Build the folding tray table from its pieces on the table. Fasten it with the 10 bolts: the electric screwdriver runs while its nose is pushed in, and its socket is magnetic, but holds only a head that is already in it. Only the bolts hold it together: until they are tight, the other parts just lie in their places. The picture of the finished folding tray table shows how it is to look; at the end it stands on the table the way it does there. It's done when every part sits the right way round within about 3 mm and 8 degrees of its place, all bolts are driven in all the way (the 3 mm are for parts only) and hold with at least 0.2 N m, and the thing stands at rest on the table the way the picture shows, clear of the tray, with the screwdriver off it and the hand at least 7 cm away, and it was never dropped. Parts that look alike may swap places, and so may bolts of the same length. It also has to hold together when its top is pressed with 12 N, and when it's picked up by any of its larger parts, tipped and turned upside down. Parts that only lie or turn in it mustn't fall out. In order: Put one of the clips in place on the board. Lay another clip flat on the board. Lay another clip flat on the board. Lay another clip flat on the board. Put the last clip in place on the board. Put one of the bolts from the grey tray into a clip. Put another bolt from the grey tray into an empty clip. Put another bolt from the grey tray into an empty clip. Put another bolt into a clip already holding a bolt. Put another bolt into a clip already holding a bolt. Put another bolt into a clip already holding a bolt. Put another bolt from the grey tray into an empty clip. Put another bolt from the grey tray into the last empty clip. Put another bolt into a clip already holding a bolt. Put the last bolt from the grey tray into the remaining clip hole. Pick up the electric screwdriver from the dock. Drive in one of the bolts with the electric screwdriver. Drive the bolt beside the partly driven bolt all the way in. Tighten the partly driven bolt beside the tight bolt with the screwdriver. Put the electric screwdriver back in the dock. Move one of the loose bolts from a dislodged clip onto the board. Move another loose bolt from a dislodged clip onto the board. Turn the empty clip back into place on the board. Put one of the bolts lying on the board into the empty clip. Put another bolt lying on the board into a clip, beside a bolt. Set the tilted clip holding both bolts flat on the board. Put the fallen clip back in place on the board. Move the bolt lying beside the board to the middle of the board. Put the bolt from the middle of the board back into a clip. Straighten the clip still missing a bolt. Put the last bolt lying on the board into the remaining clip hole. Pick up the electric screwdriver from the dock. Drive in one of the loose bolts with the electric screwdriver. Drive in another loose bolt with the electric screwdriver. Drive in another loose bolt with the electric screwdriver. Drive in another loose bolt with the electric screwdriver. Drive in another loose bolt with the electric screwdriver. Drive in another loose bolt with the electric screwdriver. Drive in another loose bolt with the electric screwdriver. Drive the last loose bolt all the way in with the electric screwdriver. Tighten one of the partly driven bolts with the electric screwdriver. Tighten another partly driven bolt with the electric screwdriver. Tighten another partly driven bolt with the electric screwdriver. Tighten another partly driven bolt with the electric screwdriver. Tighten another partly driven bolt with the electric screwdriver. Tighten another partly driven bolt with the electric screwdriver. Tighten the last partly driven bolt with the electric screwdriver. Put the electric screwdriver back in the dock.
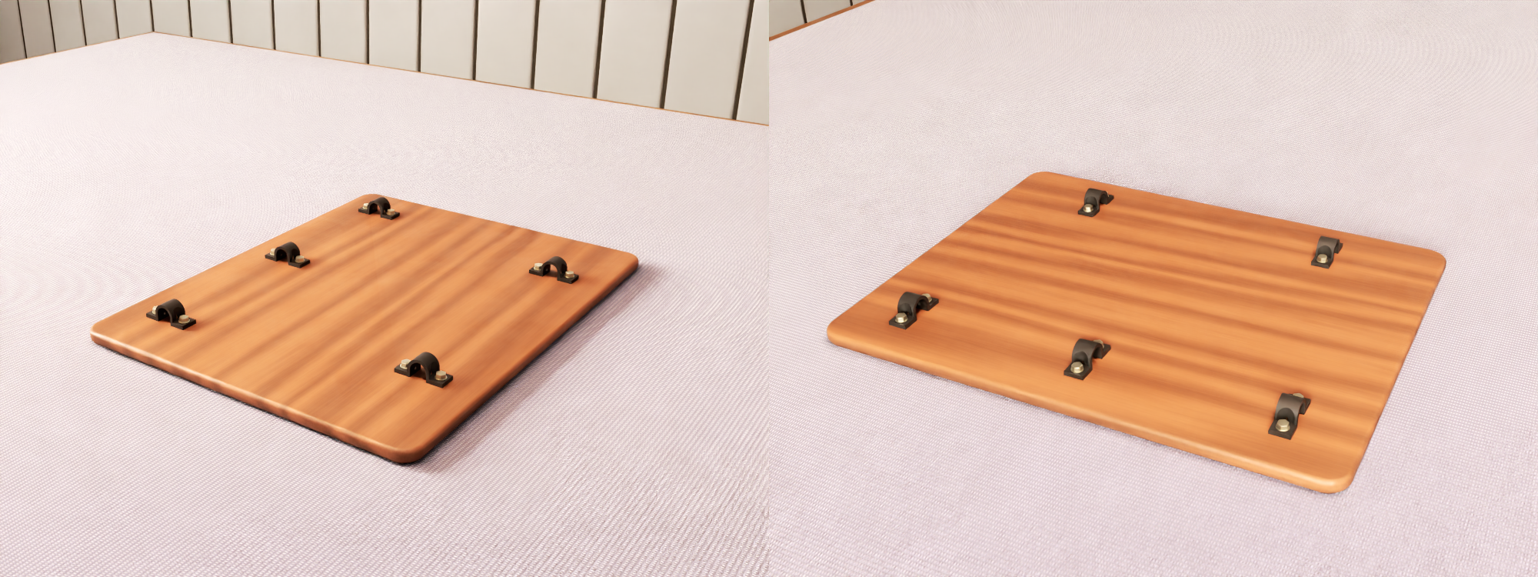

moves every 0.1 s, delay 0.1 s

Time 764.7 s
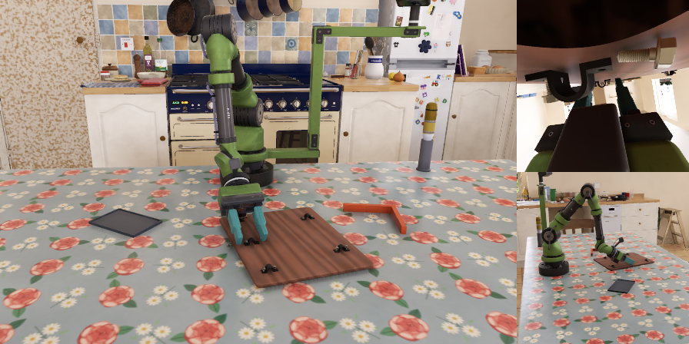C518 R495604450526552419595500531044e475498513

hold
hold
hold
hold
Re515499498
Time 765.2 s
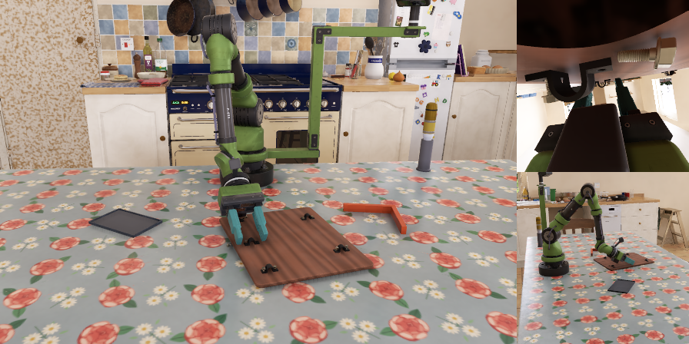C518 R495604450526552419595500531044e475498513

hold
hold
hold
hold
